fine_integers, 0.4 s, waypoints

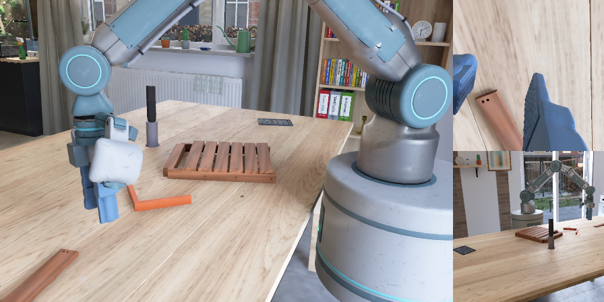R 485 394 83, -8 0 -100, -89 44 7, 50. Base. Camera 63 860 405, 37 -87 -32, -91 -40 3
48502,39389,8268,16213,-26092,-673,4969,0,0,0

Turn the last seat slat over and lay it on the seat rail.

50219,51181,7966,21669,-21100,-1438,4969,2,4,0
